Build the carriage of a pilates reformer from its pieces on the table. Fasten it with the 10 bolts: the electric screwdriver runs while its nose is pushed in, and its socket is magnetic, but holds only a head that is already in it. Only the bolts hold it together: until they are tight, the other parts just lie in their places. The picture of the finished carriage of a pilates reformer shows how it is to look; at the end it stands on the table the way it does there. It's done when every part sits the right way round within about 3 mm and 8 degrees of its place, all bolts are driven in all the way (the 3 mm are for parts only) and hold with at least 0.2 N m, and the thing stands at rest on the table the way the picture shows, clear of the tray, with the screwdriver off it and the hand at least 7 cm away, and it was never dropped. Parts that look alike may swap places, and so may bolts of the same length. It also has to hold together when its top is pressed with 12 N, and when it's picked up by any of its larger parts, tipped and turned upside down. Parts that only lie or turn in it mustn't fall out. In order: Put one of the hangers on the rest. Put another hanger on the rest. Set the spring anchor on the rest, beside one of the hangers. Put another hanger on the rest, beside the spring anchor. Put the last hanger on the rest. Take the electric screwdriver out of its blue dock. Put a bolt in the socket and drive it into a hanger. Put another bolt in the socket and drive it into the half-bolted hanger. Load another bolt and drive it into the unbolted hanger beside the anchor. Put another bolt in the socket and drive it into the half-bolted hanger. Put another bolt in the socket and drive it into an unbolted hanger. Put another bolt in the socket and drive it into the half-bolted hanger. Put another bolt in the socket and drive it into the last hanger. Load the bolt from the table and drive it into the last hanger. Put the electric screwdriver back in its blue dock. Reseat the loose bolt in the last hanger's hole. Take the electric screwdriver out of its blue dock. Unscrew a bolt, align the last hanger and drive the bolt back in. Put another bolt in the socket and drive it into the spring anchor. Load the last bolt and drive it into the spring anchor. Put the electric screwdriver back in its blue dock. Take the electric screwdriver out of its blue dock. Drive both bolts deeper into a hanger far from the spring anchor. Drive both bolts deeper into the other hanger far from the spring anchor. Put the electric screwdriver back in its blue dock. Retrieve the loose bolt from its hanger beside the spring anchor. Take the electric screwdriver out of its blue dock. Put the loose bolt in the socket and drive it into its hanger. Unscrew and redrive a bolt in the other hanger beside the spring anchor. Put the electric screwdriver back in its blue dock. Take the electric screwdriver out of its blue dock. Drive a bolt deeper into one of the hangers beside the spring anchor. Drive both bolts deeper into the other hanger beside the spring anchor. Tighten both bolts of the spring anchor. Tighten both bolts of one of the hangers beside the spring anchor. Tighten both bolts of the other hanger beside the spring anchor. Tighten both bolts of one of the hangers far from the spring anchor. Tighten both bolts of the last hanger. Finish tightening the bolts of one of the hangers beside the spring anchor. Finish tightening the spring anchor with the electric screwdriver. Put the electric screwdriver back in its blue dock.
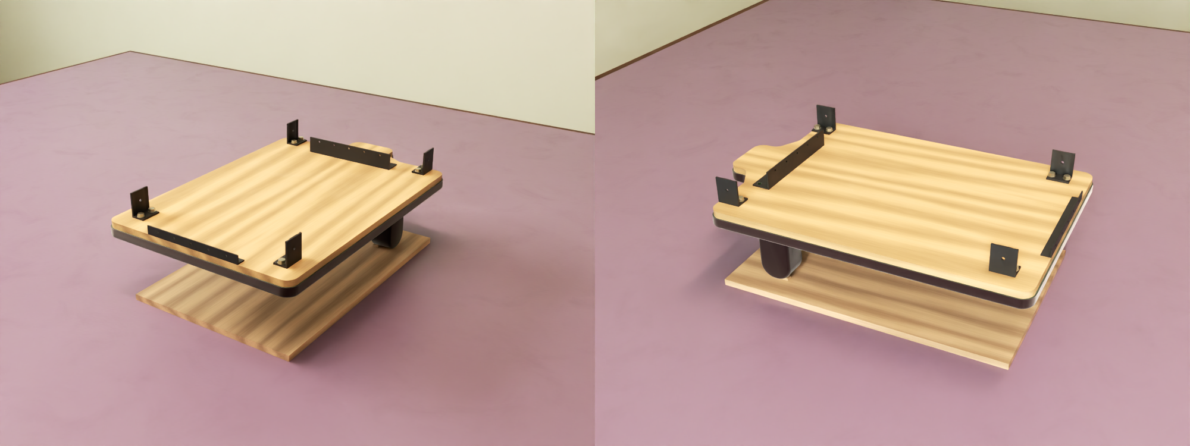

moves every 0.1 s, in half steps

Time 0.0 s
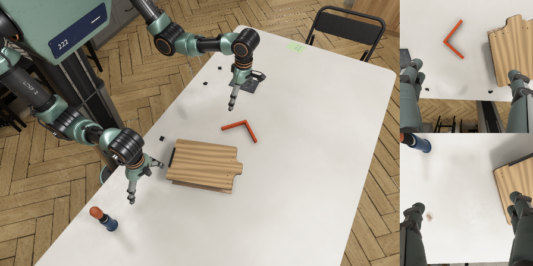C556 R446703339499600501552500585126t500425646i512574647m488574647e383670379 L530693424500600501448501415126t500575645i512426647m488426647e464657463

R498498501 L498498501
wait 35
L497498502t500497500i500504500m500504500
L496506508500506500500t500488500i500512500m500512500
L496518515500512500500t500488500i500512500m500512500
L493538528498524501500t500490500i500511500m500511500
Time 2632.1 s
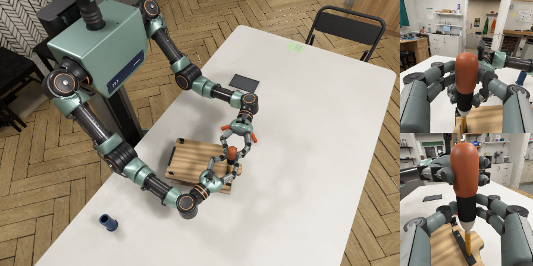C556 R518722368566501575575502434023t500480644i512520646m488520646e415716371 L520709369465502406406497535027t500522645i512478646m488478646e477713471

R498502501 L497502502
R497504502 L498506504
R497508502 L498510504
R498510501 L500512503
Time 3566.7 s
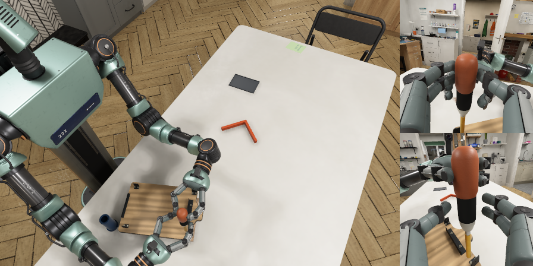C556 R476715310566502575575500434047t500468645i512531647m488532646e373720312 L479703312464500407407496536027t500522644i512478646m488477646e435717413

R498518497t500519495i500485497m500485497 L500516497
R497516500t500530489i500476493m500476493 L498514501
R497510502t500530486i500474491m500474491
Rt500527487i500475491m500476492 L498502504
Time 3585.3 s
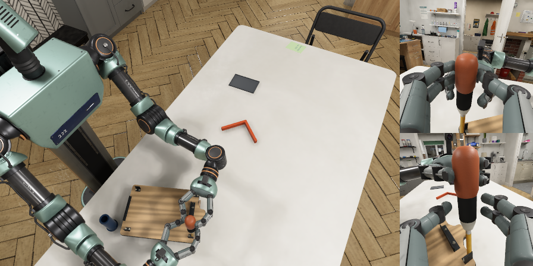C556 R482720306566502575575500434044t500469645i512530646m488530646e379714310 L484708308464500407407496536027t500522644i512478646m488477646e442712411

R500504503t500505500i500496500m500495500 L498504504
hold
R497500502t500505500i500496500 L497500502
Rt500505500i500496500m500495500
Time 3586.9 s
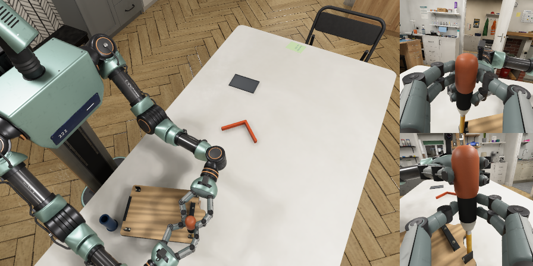C556 R482721306567502575575500433023t500481645i512521646m488521646e380714310 L484709308464500407407496536027t500522644i512478646m488477646e441712411

hold
hold
hold
hold
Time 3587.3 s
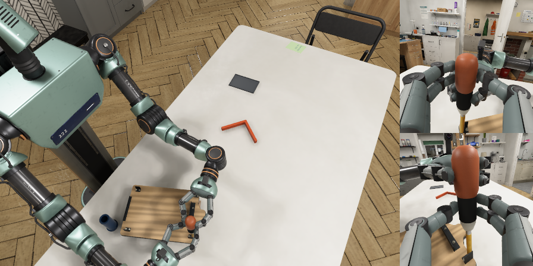C556 R482721306567502575575500433023t500481645i512521646m488521646e380714310 L484709308464500407407496536027t500522644i512478646m488477646e441712411

hold
hold
hold
hold
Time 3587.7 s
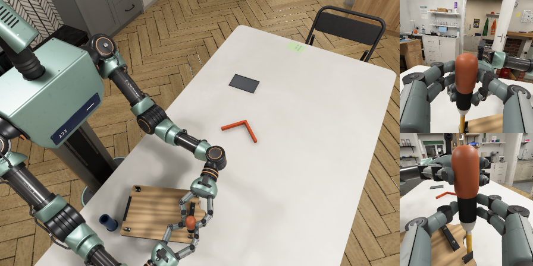C556 R482721306567502575575500433023t500481645i512521646m488521646e380714310 L484709308464500407407496536027t500522644i512478646m488477646e441712411

hold
hold
hold
hold
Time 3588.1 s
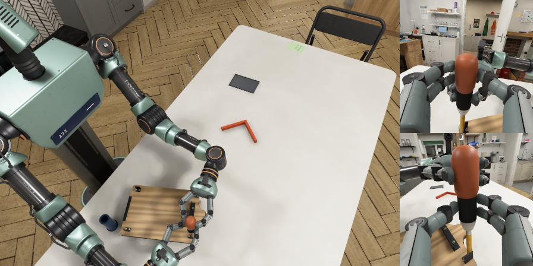C556 R482721306567502575575500433023t500481645i512521646m488521646e380714310 L484709308464500407407496536027t500522644i512478646m488477646e441712411

hold
Ri500474489
hold
hold
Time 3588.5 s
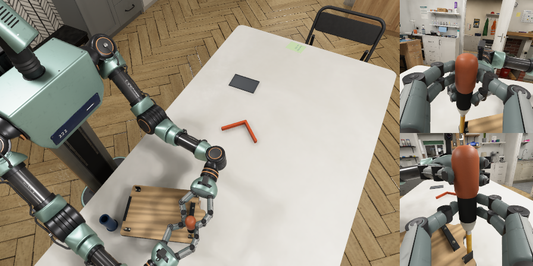C556 R482721306567502575575500433023t500481645i512521646m488521646e380714310 L484709308464500407407496536027t500522644i512478646m488477646e441712411

hold
hold
hold
hold
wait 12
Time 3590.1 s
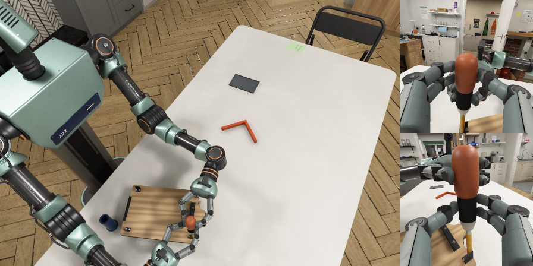C556 R482721306567502575575500433023t500481645i512521646m488521646e380714310 L484709308464500407407496536027t500522644i512478646m488477646e441712411

hold
hold
hold
hold
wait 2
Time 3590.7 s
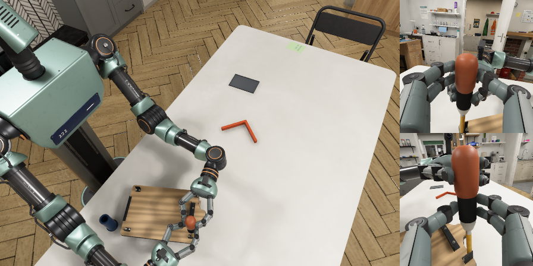C556 R482721306567502575575500433023t500481645i512521646m488521646e380714310 L484709308464500407407496536027t500522644i512478646m488477646e441712411

hold
hold
hold
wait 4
R497500502 L497500502
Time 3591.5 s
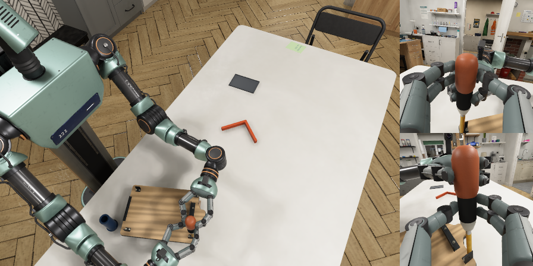C556 R482721306567502575575500433023t500481645i512521646m488521646e380714310 L484709308464500407407496536027t500522644i512478646m488477646e441712411

R497504502 L498504504
R497508502 L498510504
R497512502 L498512504i500525490
R497510502 L500512503
